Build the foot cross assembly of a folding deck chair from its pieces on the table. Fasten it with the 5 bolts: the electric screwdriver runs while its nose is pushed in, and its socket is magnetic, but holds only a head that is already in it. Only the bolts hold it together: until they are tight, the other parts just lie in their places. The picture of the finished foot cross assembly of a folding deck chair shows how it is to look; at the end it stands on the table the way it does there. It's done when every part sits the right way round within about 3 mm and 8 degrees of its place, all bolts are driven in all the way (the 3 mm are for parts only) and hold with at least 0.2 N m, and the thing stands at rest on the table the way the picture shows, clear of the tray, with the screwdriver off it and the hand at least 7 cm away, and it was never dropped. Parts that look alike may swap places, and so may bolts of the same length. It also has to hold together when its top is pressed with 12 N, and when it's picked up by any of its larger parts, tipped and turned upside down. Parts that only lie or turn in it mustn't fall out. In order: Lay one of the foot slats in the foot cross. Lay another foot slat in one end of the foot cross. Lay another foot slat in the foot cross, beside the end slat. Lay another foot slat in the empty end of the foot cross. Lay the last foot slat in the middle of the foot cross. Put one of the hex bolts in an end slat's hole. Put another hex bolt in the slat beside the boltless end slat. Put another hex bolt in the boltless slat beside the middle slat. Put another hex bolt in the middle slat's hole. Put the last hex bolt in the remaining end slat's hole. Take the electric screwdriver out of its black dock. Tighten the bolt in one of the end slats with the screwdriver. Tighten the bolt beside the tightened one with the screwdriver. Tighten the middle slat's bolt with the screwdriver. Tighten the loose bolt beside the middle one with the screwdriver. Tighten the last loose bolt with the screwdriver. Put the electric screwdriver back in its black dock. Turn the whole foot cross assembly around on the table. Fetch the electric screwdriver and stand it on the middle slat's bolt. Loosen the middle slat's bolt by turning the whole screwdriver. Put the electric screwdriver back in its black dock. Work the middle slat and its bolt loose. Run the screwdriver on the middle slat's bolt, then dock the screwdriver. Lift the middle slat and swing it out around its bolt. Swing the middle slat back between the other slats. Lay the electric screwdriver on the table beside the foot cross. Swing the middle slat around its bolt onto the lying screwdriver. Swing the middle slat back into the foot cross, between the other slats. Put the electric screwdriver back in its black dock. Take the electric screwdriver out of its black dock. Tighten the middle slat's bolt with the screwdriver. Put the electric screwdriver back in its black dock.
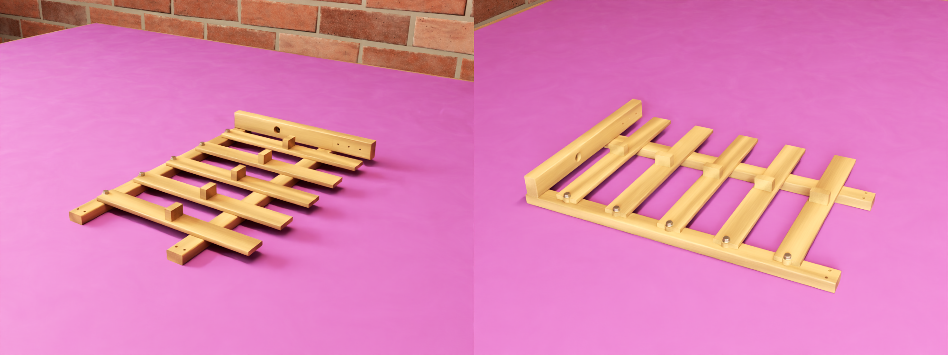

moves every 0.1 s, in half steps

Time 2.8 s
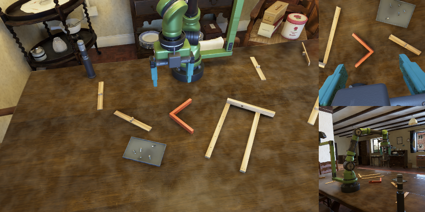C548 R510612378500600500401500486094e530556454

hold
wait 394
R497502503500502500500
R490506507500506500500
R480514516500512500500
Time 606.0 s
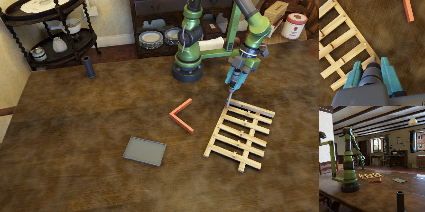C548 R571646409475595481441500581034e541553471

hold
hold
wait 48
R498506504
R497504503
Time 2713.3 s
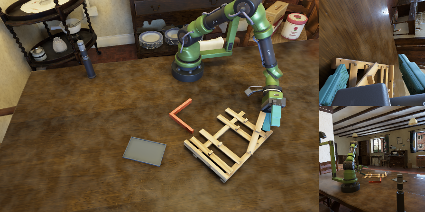C548 R604669373481544412489410457092e576578436

hold
hold
hold
hold
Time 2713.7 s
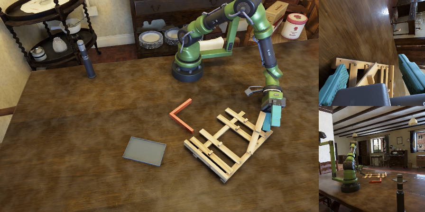C548 R604669373481544412489410457092e576578436

R496514498
R496516496506502503500
R497516494507502502500
hold
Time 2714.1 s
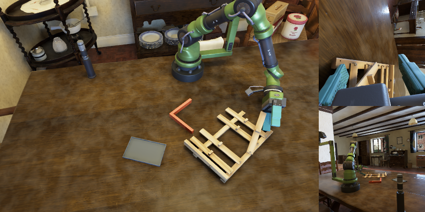C548 R604669373480545413489410457091e576578436

R496518493507500502500
hold
R496520493506500500500
R496520493506500500500
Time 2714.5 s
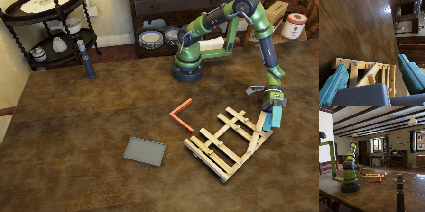C548 R604670372480547414489412454091e575578436

R496520493506498500500
hold
R496518493503500500500
hold
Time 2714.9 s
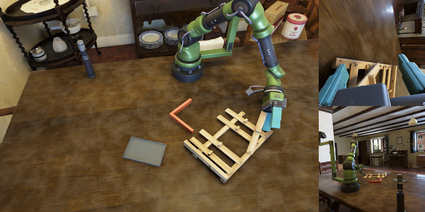C548 R604670372481550415488413452091e573577435

R497518494501500501500
hold
hold
hold
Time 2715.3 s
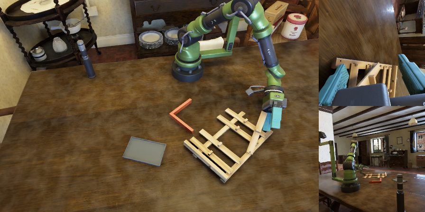C548 R604670372481550416488413451091e573577435

hold
hold
hold
hold
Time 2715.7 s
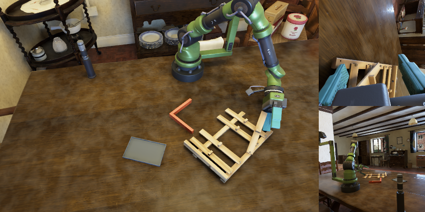C548 R604670372481550416488413451091e573577435

hold
hold
hold
hold
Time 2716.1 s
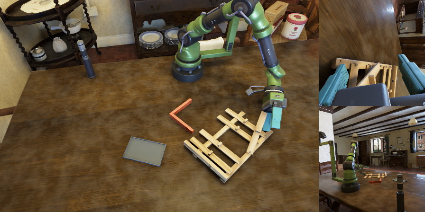C548 R604670372481550416488413451091e573577435

hold
hold
hold
hold
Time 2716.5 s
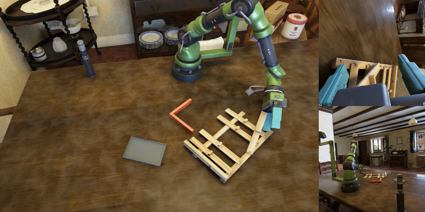C548 R604670372481550416488413451091e573577435

hold
hold
hold
hold
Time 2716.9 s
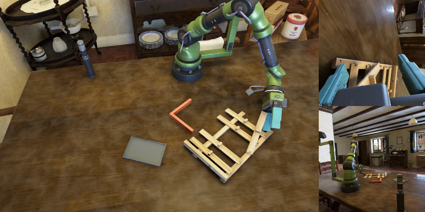C548 R604670372481550416488413451091e573577435

hold
hold
hold
hold
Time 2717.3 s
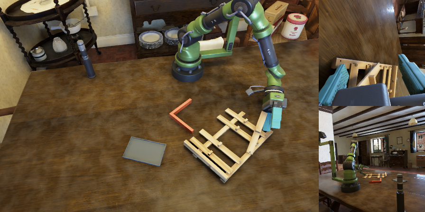C548 R604670372481550416488413451091e573577435

hold
hold
hold
hold
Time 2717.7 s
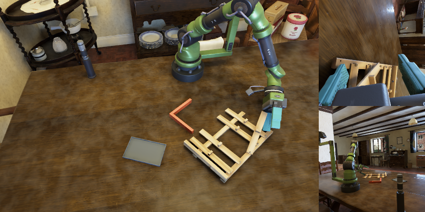C548 R604670372481550416488413451091e573577435

hold
hold
hold
hold
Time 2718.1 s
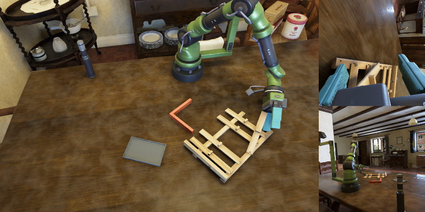C548 R604670372481550416488413451091e573577435

hold
hold
hold
hold
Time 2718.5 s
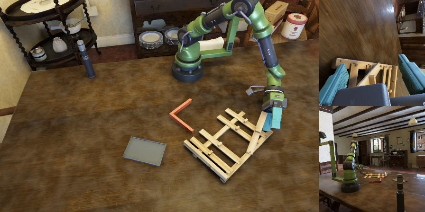C548 R604670372481550416488413451091e573577435

hold
hold
hold
hold
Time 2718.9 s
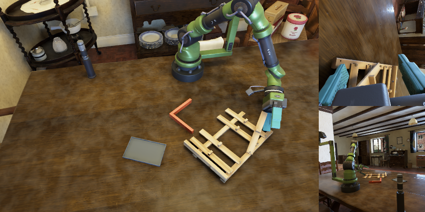C548 R604670372481550416488413451091e573577435

hold
hold
hold
hold
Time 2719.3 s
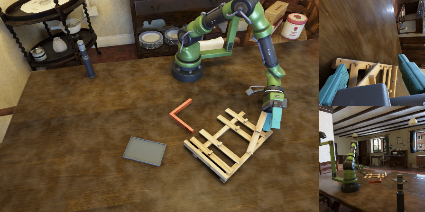C548 R604670372481550416488413451091e573577435

hold
hold
hold
hold
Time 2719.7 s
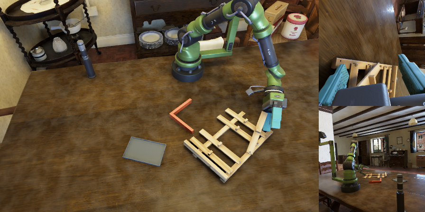C548 R604670372481550416488413451091e573577435

hold
hold
hold
hold
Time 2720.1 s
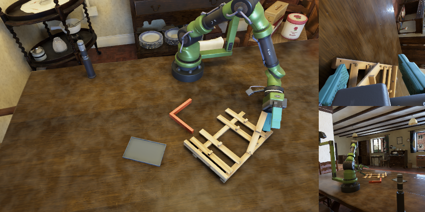C548 R604670372481550416488413451091e573577435

hold
hold
hold
hold
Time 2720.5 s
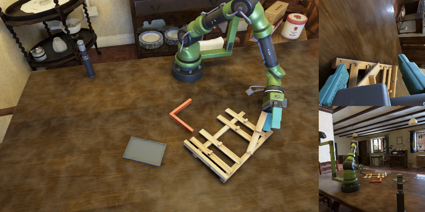C548 R604670372481550416488413451091e573577435

hold
hold
hold
hold
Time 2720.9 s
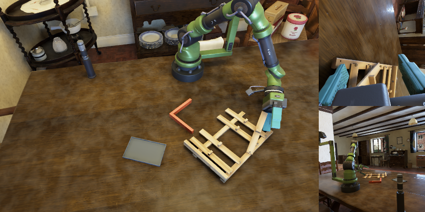C548 R604670372481550416488413451091e573577435

hold
hold
hold
hold
